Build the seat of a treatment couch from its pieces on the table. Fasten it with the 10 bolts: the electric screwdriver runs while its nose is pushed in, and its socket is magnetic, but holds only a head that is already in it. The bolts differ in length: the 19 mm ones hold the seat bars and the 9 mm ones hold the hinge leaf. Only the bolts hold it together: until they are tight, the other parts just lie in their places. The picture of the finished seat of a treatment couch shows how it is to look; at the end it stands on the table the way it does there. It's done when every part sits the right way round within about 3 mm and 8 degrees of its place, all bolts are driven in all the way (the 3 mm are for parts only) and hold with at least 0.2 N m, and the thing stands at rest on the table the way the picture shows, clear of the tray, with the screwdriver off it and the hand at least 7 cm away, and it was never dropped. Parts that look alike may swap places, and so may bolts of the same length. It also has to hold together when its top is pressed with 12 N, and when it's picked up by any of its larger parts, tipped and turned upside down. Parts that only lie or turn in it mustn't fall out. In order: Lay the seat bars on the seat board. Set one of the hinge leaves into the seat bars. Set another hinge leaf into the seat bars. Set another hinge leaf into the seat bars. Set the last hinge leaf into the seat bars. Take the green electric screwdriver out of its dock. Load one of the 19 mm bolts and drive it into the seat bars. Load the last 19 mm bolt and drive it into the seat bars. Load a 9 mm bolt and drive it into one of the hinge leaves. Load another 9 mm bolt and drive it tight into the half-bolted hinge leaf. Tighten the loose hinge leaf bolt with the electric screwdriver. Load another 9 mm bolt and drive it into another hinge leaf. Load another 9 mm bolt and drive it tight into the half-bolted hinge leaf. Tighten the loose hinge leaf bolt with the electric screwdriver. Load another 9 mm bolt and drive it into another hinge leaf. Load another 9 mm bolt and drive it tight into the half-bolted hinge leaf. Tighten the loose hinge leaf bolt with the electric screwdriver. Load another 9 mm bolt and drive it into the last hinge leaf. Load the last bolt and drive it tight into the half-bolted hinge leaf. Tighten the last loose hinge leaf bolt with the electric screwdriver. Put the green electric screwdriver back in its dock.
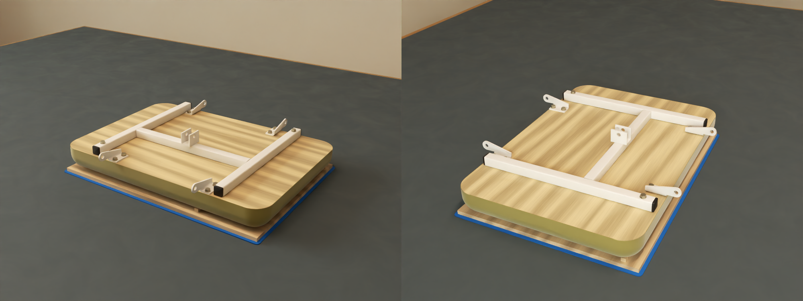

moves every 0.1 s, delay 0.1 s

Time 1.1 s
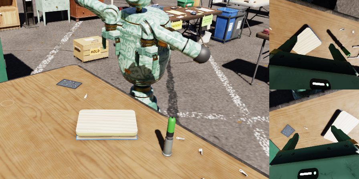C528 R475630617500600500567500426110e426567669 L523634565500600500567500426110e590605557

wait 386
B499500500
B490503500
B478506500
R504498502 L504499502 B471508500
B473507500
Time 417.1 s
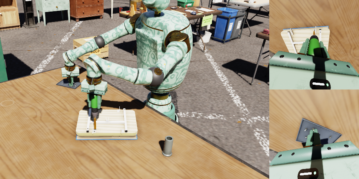C528 R406709654497599510405500469002e448646709 L464665517500600500403501523034e533628532

hold
hold
hold
hold
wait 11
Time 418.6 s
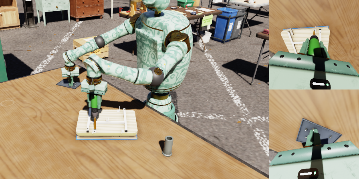C528 R406709654497599510405500469002e448646708 L464665517500600500403501523034e533628532

hold
hold
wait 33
R501495501500499500490 L500498505
R501486500499495499500 L499496516502501500500
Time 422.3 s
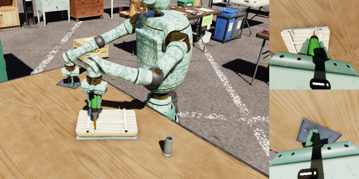C528 R406709654497599510405500469002e448646708 L464665517500600500403501523034e533628532

R502479499498485499500 L498494529504502499500
R504478497496469499500 L497493540505503499500
R507482495495456499500 L496492549506503499500
R509485494494450500500 L496492553507503499500
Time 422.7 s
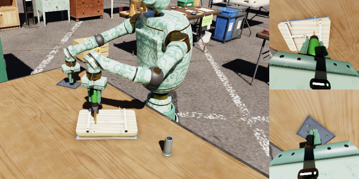C528 R407701653495600505419499441002e447644712 L463664530501600505403500526034e532627533

R509486494494448501500 L496492554507504498500
R509485494495448503500 L495491555507504499500
R510486494495448505500 L495491556507503499500
R510487494495448506500 L495491555507503499500
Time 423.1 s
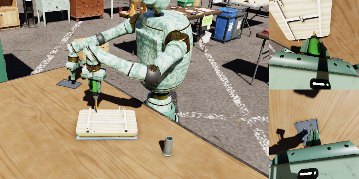C528 R411695650493599493482491402002e448644718 L461661552503599514405499530034e529626534

R510489494496448508500 L496491555507504499500e483502513
R511490494496448509500 L495491555508504499500
R512491494496449511500 L495491555508503499500
R512492493496449513500 L495490554507503500500
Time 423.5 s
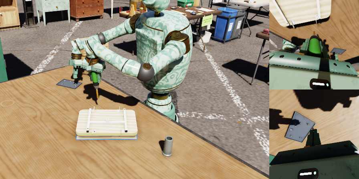C528 R415691648492598480555488417002e449645723 L458658575506597524406497535034e522626539

R513494493496450515500e509508510 L496491554507504500500
R514495494497450516500 L496491554507504500500
R515496494497450518500 L496494549506503500500
R516497494497451519500 L497498541505502500500
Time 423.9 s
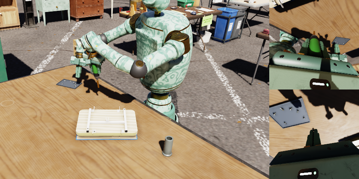C528 R420689645490594468597502476002e453648728 L456655598507594532408494539034e514626547

R516498493498452521500 L499504529504501500500
R516499493498452522500 L501509516e498514510
R517499493498452524500 L502510508
R516498494498454525500
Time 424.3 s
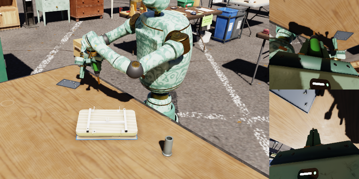C528 R427688642488589457585532542002e456650733 L456657608508593536409492540034e510629553

R516498494498455527500e511506511
R516498494498455528500
R516499494499456530500
R516498494499457531500
